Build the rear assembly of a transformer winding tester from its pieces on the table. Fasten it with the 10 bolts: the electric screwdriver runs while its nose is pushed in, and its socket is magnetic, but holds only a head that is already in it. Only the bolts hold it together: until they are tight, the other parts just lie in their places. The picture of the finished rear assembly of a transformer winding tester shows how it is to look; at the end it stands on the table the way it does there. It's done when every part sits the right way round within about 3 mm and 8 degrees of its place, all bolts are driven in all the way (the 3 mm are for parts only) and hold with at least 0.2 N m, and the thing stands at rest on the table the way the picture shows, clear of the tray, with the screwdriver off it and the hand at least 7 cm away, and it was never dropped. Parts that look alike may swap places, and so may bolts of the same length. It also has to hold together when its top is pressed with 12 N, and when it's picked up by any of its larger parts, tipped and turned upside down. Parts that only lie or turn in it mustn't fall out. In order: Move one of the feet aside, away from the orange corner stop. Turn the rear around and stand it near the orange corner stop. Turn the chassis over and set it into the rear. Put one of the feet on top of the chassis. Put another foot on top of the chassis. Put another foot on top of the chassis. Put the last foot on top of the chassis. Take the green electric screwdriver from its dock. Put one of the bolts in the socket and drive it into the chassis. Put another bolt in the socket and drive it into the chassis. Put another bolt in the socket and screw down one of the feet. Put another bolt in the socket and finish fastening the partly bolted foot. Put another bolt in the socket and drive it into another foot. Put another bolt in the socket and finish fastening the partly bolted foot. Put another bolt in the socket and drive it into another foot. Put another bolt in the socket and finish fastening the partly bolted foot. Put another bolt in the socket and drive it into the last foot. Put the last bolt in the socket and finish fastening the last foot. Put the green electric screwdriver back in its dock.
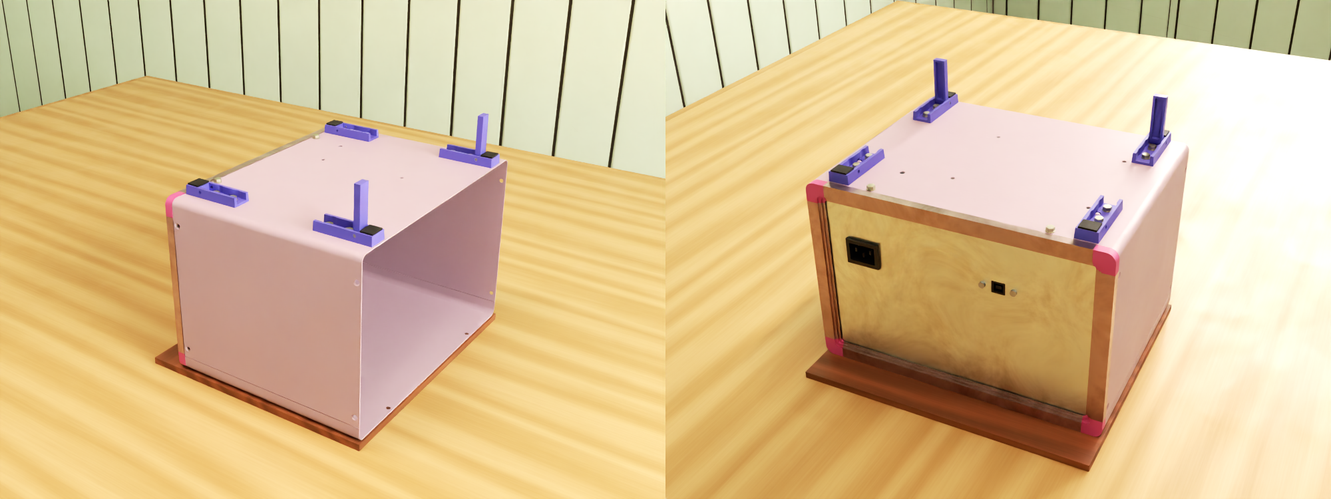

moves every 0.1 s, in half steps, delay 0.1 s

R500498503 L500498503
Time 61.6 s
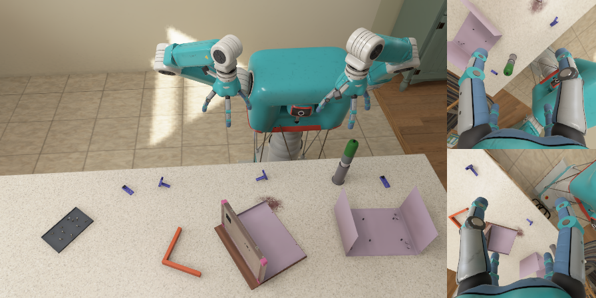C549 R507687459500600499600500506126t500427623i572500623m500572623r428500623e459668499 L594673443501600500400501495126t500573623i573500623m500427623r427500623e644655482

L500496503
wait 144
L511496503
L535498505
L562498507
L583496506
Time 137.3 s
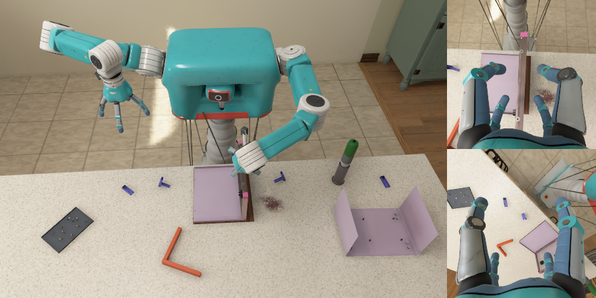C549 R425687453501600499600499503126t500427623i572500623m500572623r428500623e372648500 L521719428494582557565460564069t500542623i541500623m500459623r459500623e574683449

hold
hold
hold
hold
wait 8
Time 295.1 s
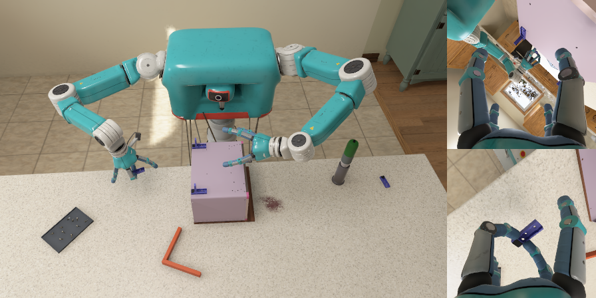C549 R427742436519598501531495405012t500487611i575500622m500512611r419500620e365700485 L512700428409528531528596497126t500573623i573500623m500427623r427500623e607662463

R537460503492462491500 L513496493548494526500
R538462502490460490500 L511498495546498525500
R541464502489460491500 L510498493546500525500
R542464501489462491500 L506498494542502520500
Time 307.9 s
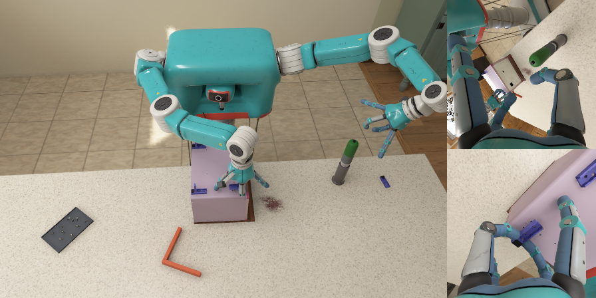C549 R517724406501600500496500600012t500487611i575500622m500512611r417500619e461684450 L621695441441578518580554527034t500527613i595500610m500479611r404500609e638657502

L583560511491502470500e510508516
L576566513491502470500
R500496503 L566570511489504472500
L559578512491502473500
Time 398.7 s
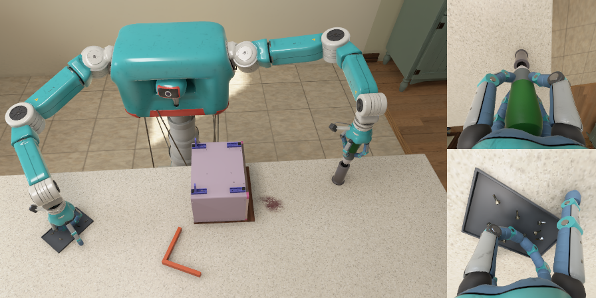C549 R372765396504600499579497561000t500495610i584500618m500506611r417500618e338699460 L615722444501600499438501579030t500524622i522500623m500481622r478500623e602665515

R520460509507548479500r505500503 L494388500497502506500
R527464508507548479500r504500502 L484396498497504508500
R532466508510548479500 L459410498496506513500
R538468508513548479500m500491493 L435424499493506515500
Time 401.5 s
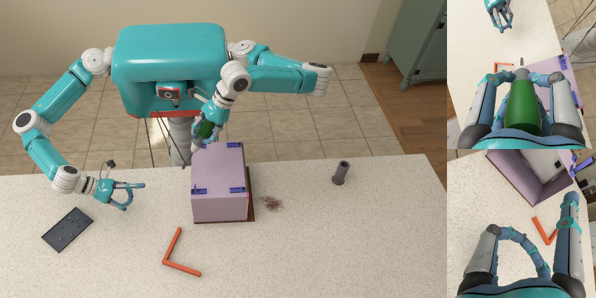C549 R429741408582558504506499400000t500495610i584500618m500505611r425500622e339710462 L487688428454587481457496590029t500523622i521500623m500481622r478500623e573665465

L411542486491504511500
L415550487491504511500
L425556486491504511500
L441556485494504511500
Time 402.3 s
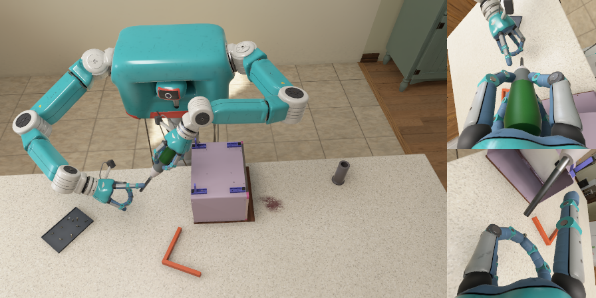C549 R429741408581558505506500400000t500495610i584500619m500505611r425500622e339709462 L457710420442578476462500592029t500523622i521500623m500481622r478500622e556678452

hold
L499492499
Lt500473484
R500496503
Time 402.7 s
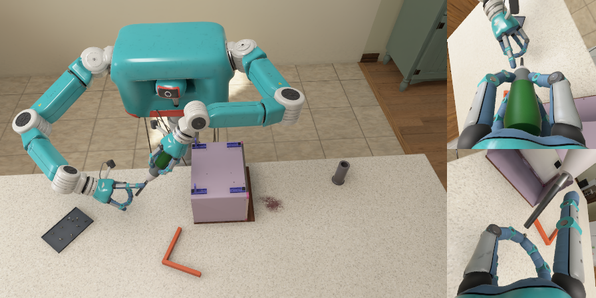C549 R429741408582558505506500400000t500495610i584500619m500505611r425500622e339709462 L454710417441577476461500592029t500523622i521500623m500481622r478500622e554678451

hold
hold
hold
hold
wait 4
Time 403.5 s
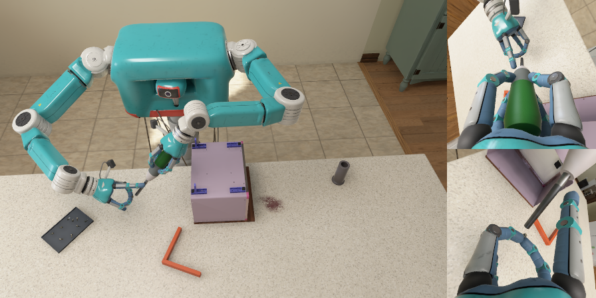C549 R429740408582558505506500400000t500495610i584500619m500505611r425500622e339709462 L454710417441577476461500592029t500523622i521500623m500481622r478500623e554678451

hold
hold
hold
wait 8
Lr539499471
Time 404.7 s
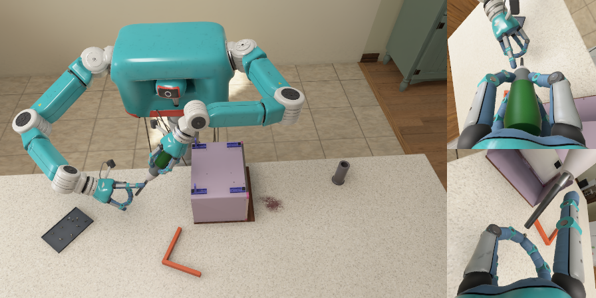C549 R429740408582558505506500400000t500495610i584500619m500505611r425500622e339709462 L454710417441577476461500592029t500523622i521500623m500481622r478500623e554678451

Li460499470r539499471
Li460499470r539499471
Li460499470r539499471
Li460499470r539499471
Li460499470r539499471
Li460499470r539499471
Li460499470r539499471
Li460499470r539499471
Li460499470r539499471
Li460499470r539499471
Li460499470r539499471
R501498501504496501500 Li460499470r539499471
R504500501510486504500 Li460499470r539499471
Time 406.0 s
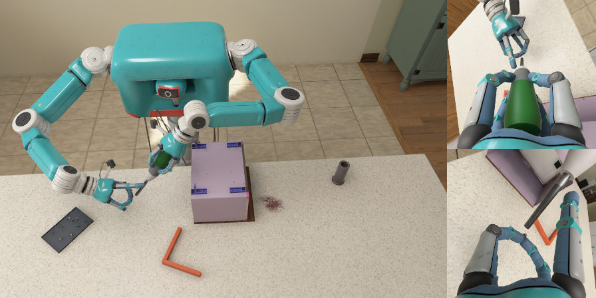C549 R429740408582558505506500400000t500495610i584500619m500505611r425500622e339709462 L454710417441577476461500592029t500523622i521500623m500481622r478500623e554678451

R508500500517478506500 Li460499470r539499471
R508500500520474509500m500490492 Li460499470r539499471
R508496500515480507500 Li460499470r539499471
R508492503508490503500 Li460499470r539499471
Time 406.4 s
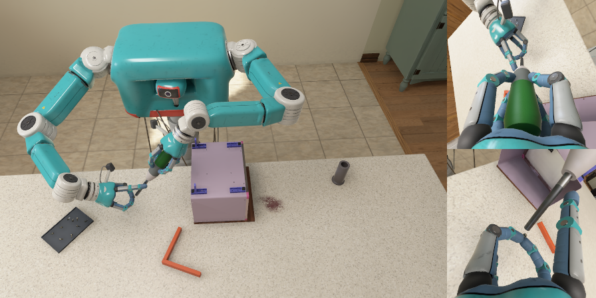C549 R430741408577560522519511403000t500495610i584500619m500505611r425500622e347708456 L454710417441577476461500592029t500523622i521500623m500481622r478500623e554678451

R507492504 Li460499470r539499471
R503492503 Li460499470r539499471
R503494503 Li460499470r539499471
R501494504 Li460499470r539499471
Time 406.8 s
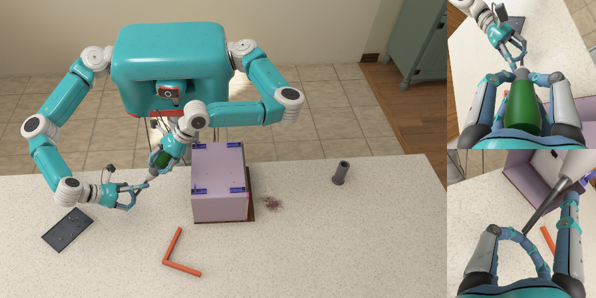C549 R431740408575560528524515404000t500495610i584500619m500505610r425500622e350707454 L454710417441577476461500592029t500523622i521500623m500481622r478500623e554678451

R500494506 Li460499470r539499471
R501496507 Li460499470r539499471
R501496507 Li460499470r539499471
R500494506 Li460499470r539499471
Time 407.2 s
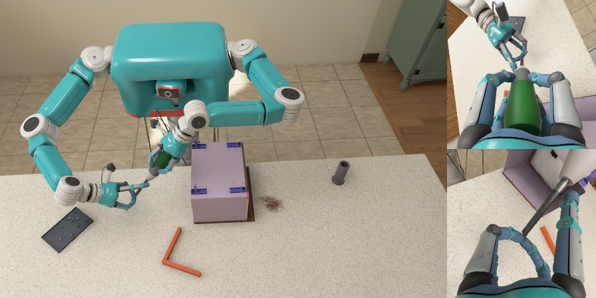C549 R431740409575560528523515404000t500495610i584500619m500505610r425500622e350707454 L454709417441577476461500592029t500523622i521500623m500481622r478500622e554678451

Li460499470r539499471
R500496506 Li460499470r539499471
R501494504 Li460499470r539499471
R503492503 Li460499470r539499471
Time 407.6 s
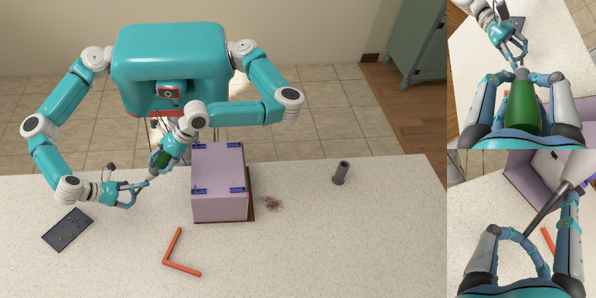C549 R431740410575560528523515404000t500495610i584500619m500505610r425500622e349707454 L454709417441577476461500592029t500523622i521500623m500481622r478500623e554678451

R504492501 Li460499470r539499471
R507492502 Li460499470r539499471
R504494501496504499500 Li460499470r539499471
R503494503486516494500 Li460499470r539499472
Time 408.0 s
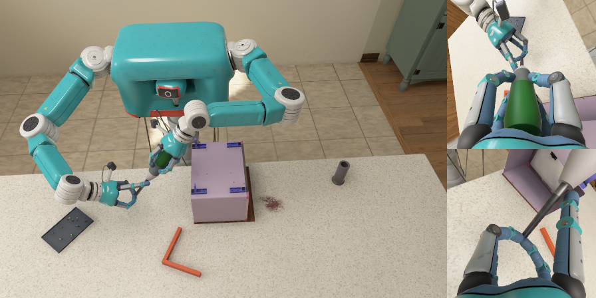C549 R432739410575560528523515404000t500495611i584500619m500506611r425500622e349707454 L454709417441577476461500592029t500523622i521500623m500481622r478500622e554678452

R501496504479526493500 Li460499470r539499472
R500496503478530491500 L499498504i460499470r539499471
R500498503478528491500t500505497 Li460499470r539499471
R500498503478528491500 Li460499470r539499471
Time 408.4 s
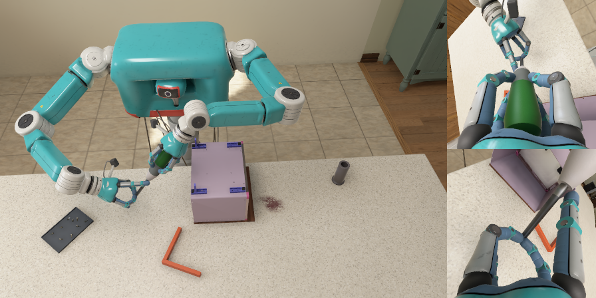C549 R432739409580559511511504401000t500495611i584500619m500506611r425500622e341709460 L454709417441577476461500592029t500523622i521500623m500481622r478500622e554678452

R499498504478528491500e461496532 Li460499470r539499471
R499498504479528493500t500505496 Li460499470r539499471
R499498504483522494500 Li460499470m499537471r539499471
Li460499470m499537471r539499471
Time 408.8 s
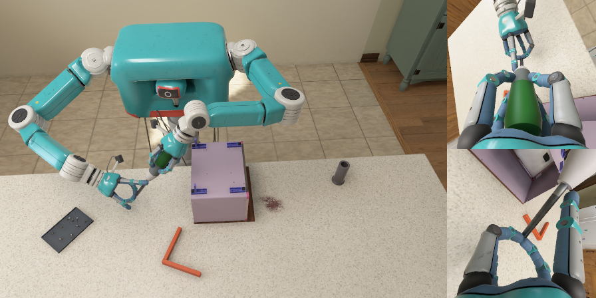C549 R432740409583553482487486402000t500495611i584500619m500505611r425500622e333708467 L454710418441577476461500592029t500523622i521500623m500481622r478500622e554678451

R499500501 Li460499470m499537471r539499471
Li460499470m499537471r539499471
Li460499470m499537471r539499471
Li460499470m499537471r539499471
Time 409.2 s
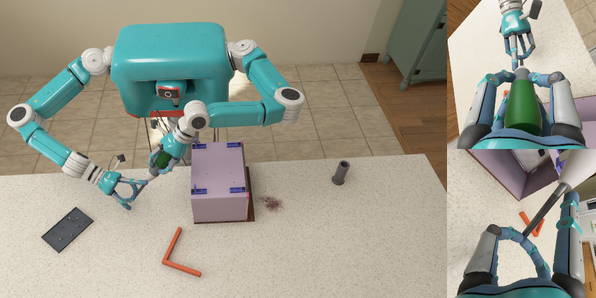C549 R432740409583551476483483403000t500495611i584500619m500505611r425500622e332708468 L454710417441577476461500592029t500523622i521500623m500481622r478500623e554678451

Li460499470m499537471r539499471
L501494501i460499470m499537471r539499471
Li460499470m499537471r539499471
R500496503 Li460499470m499537471r539499471
Li460499470m499537471r539499471
R501494501 Li460499470m499537471r539499471
Rt500504497m500492494 Li460499470m499537471r539499471
Rt500502499i501500500m500497498 Li460499470m499537471r539499471
R500496503t500499500m500501500 Li460499470m499537471r539499471
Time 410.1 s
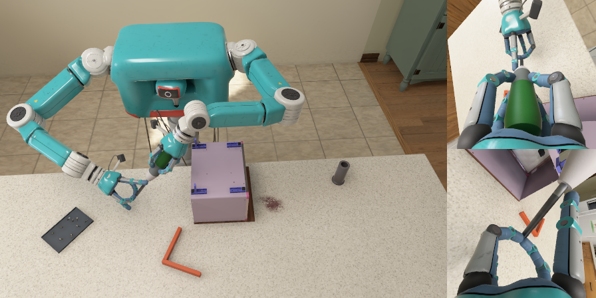C549 R432739408583551476483483403000t500495611i584500619m500505611r425500622e332708468 L454710417441577476461500592029t500523622i521500623m500481622r478500623e554678451

Rt500498500m500502500 Li460499470m499537471r539499471
Rt500496500m500504500 Li460499470m499537471r539499471
Rt500495500i499500501m500505500 Li460499470m499537471r539499471
Rt500494500i505500496m500505500r490500495 Li460499470m499537471r539499471
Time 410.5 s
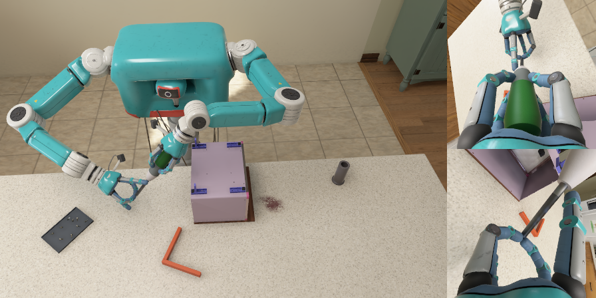C549 R432739409583551476483483403001t500493611i584500618m500507611r425500622e332708468 L454710417441577476461500592029t500523622i521500623m500481622r478500622e554678451

Rt500495500i509500494r488500494 Li460499470m499537471r539499471
Rt500498500i506500496m500503501r488500493 Li460499470m499537471r539499471
Ri510500492r489500492 Li460499470m499537471r539499471
Ri507500494r491500493 L500494503i460499470m499537471r539498471
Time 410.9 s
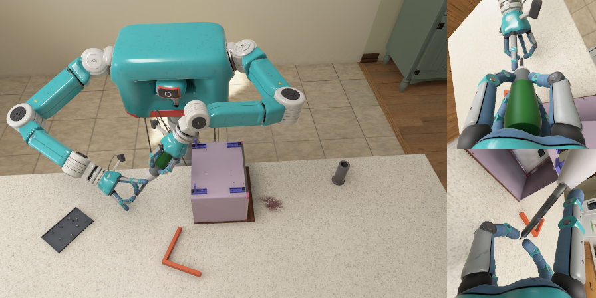C549 R432739409583551476483483403011t500487611i588500615m500512611r414500617e332708468 L454710417441577476461500592029t500523622i521500623m500481622r478500622e554678451

R499498501i504500496r492500494 Li460499470m499537471r539498471
R496500501i503500497r495500496 Li460498470m499537471r539498471
R490504501i502500498 Li460498470m499537471r539498471
R486506500 Li460498470m499537471r539498471
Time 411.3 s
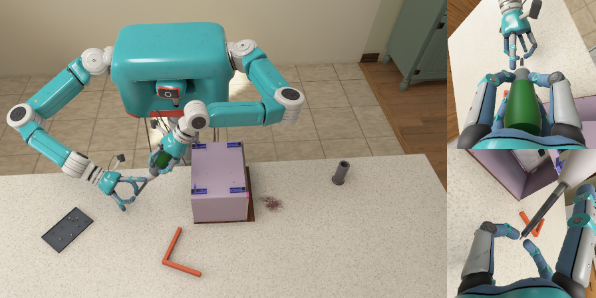C549 R432740408583551476483483403012t500487611i594500610m500513611r404500609e332708468 L454710417441577476461500592029t500523622i521500623m500481622r478500622e554678451

R486508500r498500498 Li460498470m499537471r539498471
R486506500 Li460498470m499537471r539498471
R489502500 Li460498470m499537471r539498471
Li460498470m499537471r539498471
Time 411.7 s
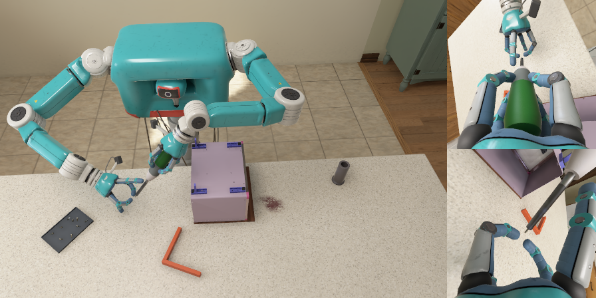C549 R429742408583551476483483403012t500487611i596500609m500513611r405500610e331710470 L454710417441577476461500592029t500523622i521500623m500481622r478500622e554678451

Rr498500498 Li460498470m499537471r539498471
R501498501 Li460498470m499537471r539498471
Li460498470m499537471r539498471
Li460498470m499537471r539498471
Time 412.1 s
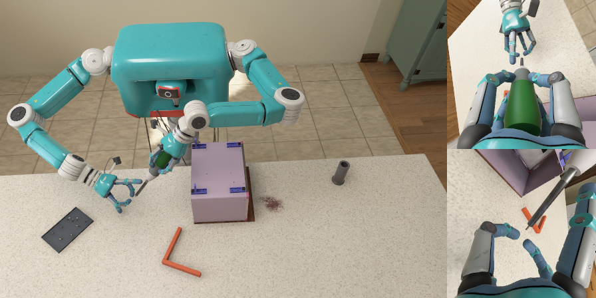C549 R428742408583551476483483403012t500487611i596500609m500513611r405500610e331710470 L454710417441577476461500592029t500523622i521500623m500481622r478500622e554678451

Lt500473485i460498470m499537471r539498471
Li460498470m499537471r539498471
Li460498470m499537471r539498471
Li460498469m499537471r539498471
Li460498469m499537471r539498471
R500496503 Li460498469m499537471r539498471
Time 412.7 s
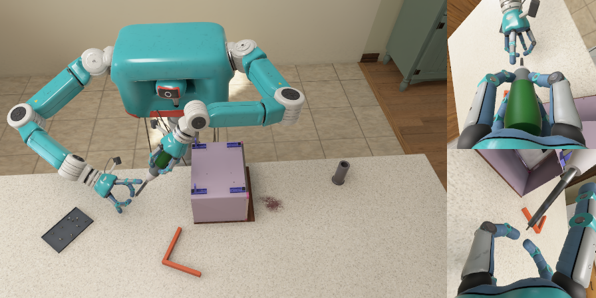C549 R428742408583551476483483403012t500487611i596500609m500513611r405500610e331710470 L454710417441577476461500592029t500523622i521500623m500481622r478500623e554678451

Li460498469m499537471r539498471
Li460498469m499537471r539498471
Li460498469m499537471r539498471
Li460498469m499537471r539498471
Li460498469m499537471r539498471
Li460498469m499537471r539498471
Li460498469m499537471r539498471
Li460498469m499537471r539498471
Li460498469m499537471r539498471
Li460498469m499537471r539498471
Li460498469m499537471r539498471
Li460498469m499537471r539498471
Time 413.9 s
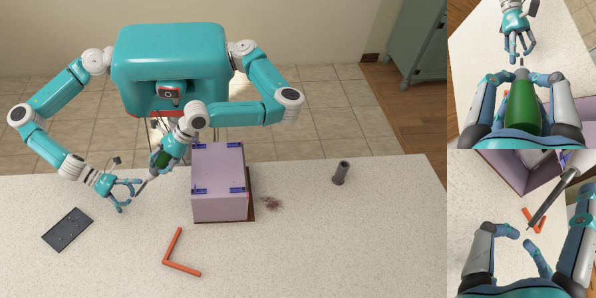C549 R428742408583551476483483403012t500487611i596500609m500513611r405500610e331710470 L454710417441577476461500592029t500523622i521500623m500481622r478500623e554678451

Li460498469m499537471r539498471
Li460498469m499537471r539498471
Li460498469m499537471r539498471
Li460498469m499537471r539498471
R499496501m500499500r498500498 L503494503i460498469m499537471r539498471
R484486507t500502499i499500501m500496498r499500499 L518482505503500500500i460498469m499537471r539498471
R463474511501500504500t500505497i497500503m500493495r501500501 L540466506504498499500i460498469m499537471r539498471
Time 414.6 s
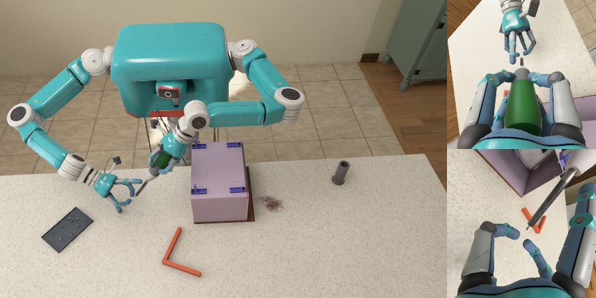C549 R428742408583551476483483403012t500487611i596500609m500512611r405500610e331710470 L455709417441577476461499592029t500523622i521500623m500481622r478500623e554678451

R440472513510502519500t500506496i495500504m500491494r504500503 L561450505509494497500i460498469m499537471r539498471
R425480509518506533500t500500501i501500499m500502501r497500497 L573442504511492495500i460498469m499537471r539498471
R415496496519508540500r497500497 L581442500511492495500i460498469m499537471r539498471
R410514487519506540500 L585446499511492495500i460498469m499537471r539498471
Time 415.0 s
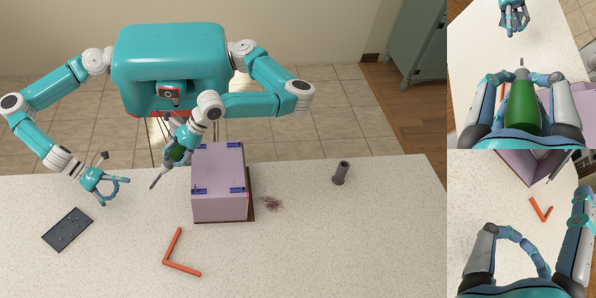C549 R414738409572566479482488402003t500491609i593500611m500507608r407500611e325700473 L469700418444580479457494590029t500523622i521500623m500481622r478500623e562674455

R410522482518506536500 L585448499511492495500i460498469m499537471r539498471
R411524477516508534500m500501501 L585450499511492495500i460498469m499537471r539498471
R413528473515508533500 L586454500511492495500i460498469m499537471r539498471
R414536475514508534500e512486483 L588456499511492495500i460498469m499537471r539498471
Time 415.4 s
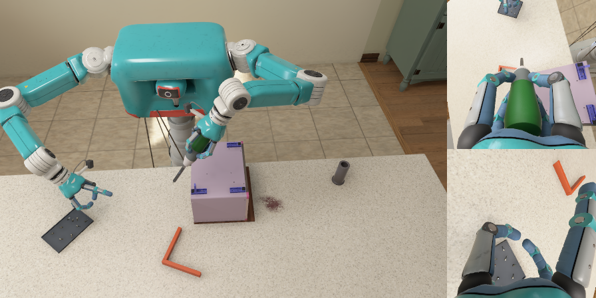C549 R394744405551585485479495402009t500489611i596500609m500511611r404500609e324693473 L487690418449584483452489587029t500523622i521500623m500481622r478500623e571669462

R418538476512506533500 L591458499511492495500i460498469m499537471r539498471
R423536475512508533500 L593458502510492493500i460498469m499537471r539498471
R427538476514508534500 L596462502510492493500i460498469m499537471r539498471
R434534478512508536500 L595468500510492493500i460498469m499537471r539498471
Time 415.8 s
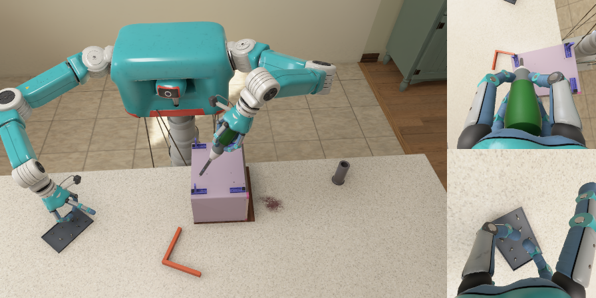C549 R376753399529595492474500403009t500489611i596500609m500511611r404500609e327692469 L507682417454588487446484583029t500523622i521500623m500481622r478500623e578665469

R444528482509508533500 L593476499511490492500i460498469m499537471r539498471
R455518488508508528500 L593480499513490490500i460498469m499537471r539498471
R469512494507506524500 L588490496514488489500i460498469m499537471r539498471
R482508498504504518500 L576504496514486489500i460498469m499537471r539498471
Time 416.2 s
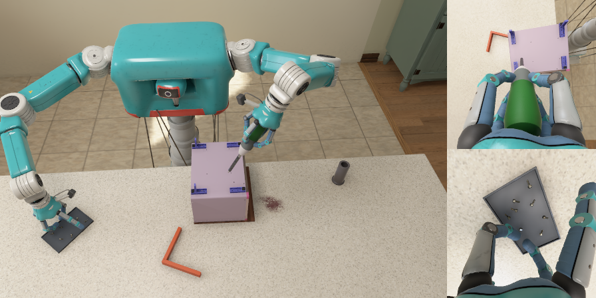C549 R364759396506600499469501405009t500489611i596500609m500511611r404500609e333692463 L528678417460591492439480577029t500523622i521500623m500481622r478500623e583662475

R490502498501502510500 L547524497514486489500i460498470m499537471r539498471
R496498501 L517540500513488490500i460498469m499537471r539498471
L496540501i460498469m499537471r539498471
R500498503 L490528501501498499500i460498469m499537471r539498471
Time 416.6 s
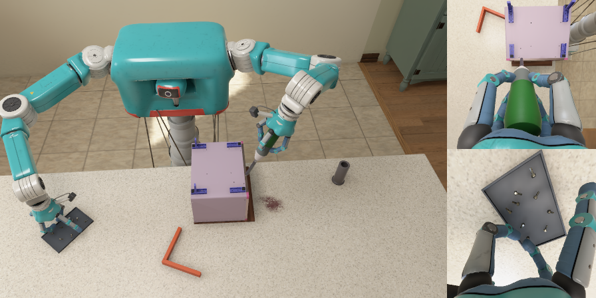C549 R362760395500600500468500405009t500489611i596500609m500511611r404500609e334692461 L536685416467594498431477569029t500523622i521500623m500481622r478500623e584663476

L493512501i460498469m499537471r539498471
Li460498469m499537471r539498471
Li460498470m499537471r539498471
Li460498470m499537471r539498471
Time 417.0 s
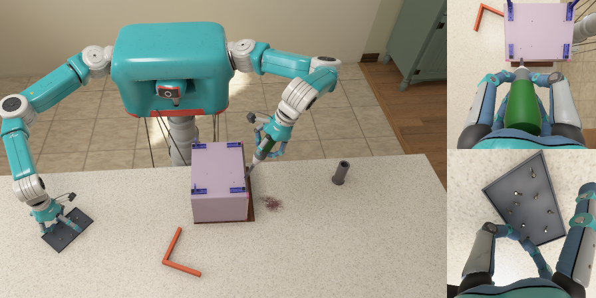C549 R362761395500600500468500405009t500489611i596500609m500511611r404500609e334692461 L535688416467594498431477568029t500523622i521500623m500481622r478500623e584665475

Li460498470m499537471r539498471
Li460498470m499537471r539498471
Li460498470m499537471r539498471
Li460498470m499537471r539498471
Li460498470m499537471r539498471
Lt500474485i460498470m499537471r539498471
Li460498470m499537471r539498471
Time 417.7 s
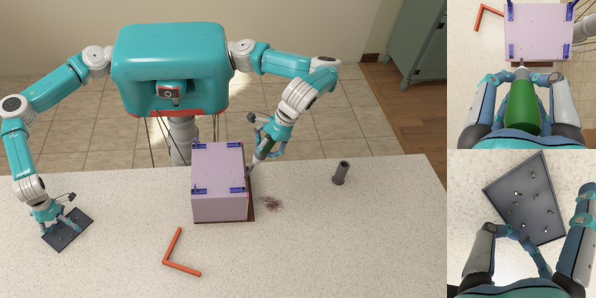C549 R362761395500600500468500405009t500489611i596500609m500511611r404500609e334692461 L535688416467594498431477568029t500523622i521500623m500481622r478500623e584665475

Li460498470m499537471r539498471
Li460498470m499537471r539498471
Li460498470m499537471r539498471
Li460498470m499537471r539498471
Li460498470m499537471r539497471
Li460498470m499537471r539497471
Li460498470m499537471r539497471
Li460498470m499537471r539497471
Li460497470m499537471r539497471
L499496501i460497470m499537471r539497471
L499498499i460497470m499537471r539497471
L499500493i460497470m499537471r539497471
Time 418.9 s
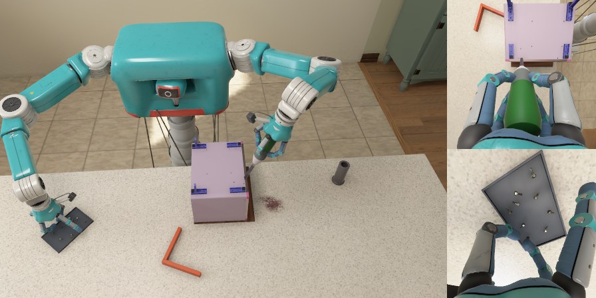C549 R362761395500600500468500405009t500489611i596500609m500511611r404500609e334692461 L535688416467594498431477568029t500523622i521500623m500481622r478500623e584665475

L499500493i460497470m499537471r539497471
L497500494i460497470m499537471r539497471
L499502499i460497470m499538471r539497471
L500500500i460497470m499538471r539497471
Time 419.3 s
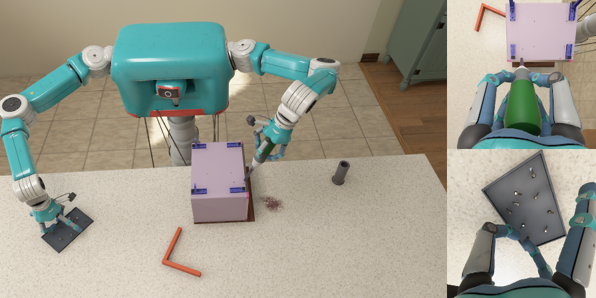C549 R362761395500600500468500405009t500489611i596500609m500511611r404500609e334692461 L534690414467594498431477568029t500523622i521500623m500481622r478500623e583666474

L501498501i460497470m499538471r539497471
Li460497470m499538471r539497471
L500498503i460497470m499538471r539497471
L501498501i460497470m499538471r539497471
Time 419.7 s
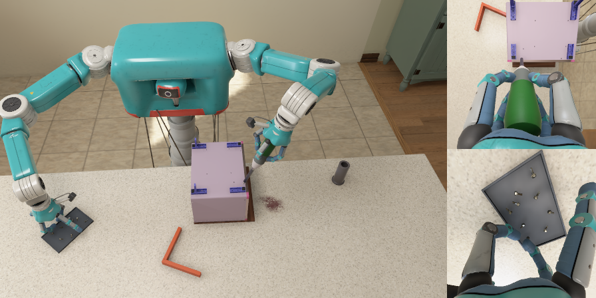C549 R362761395500600500468500405009t500489611i596500609m500511611r404500609e334692461 L534691414467594498431477568029t500523622i521500623m500481622r478500623e583666474

L500494503i460497470m499538471r539497471
L500494503i460497470m499538471r539497471
Li460497470m499538471r539497471
Li460497470m499538471r539497471
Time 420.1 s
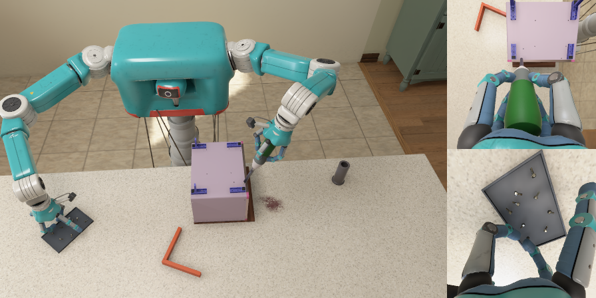C549 R362761395500600500468500405009t500489611i596500609m500511611r404500609e334692461 L535691414467594498431477568029t500523622i521500623m500481622r478500623e583666474

Li460497470m499538471r539497471
Li460497470m499538471r539497471
Li460497470m499538471r539497471
Li460497469m499538470r539497470
L500494500i460497469m499538470r539497470
Li460497469m499538470r539497470
L499494499i460497469m499538470r539497470
L499494501i460497469m499538470r539497470
L500496503i460497469m499538470r539497471
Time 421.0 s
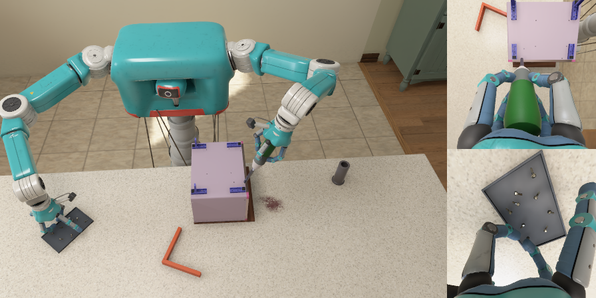C549 R362761395500600500468500405009t500489611i596500609m500511611r404500609e334692461 L534691413467594498431477568029t500523622i521500623m500481622r479500622e583666473

Li460497469m499538470r539497471
L501498504i460497469m499538470r539497471
L503496503i460497469m499538470r539497470
L504496501i460497469m499538470r539497470
L504494501i460497469m499538470r539497470
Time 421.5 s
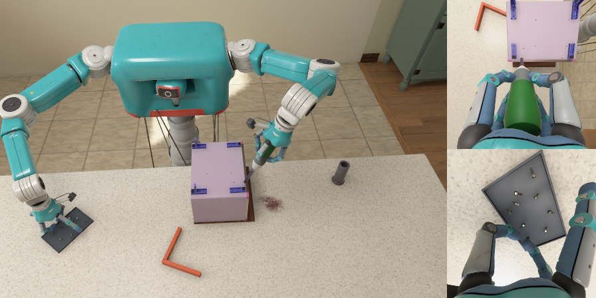C549 R362761395500600500468500405009t500489611i596500609m500511611r404500609e334692461 L535691413467594498431477568029t500523622i521500623m500481622r479500622e583667474

L503496503i460497469m499538470r539497470
L504496504i460497469m499538470r539497470
L494494503500500494500i460497469m499538470r539497470
L473486498502500482500i460497469m499538470r539497470
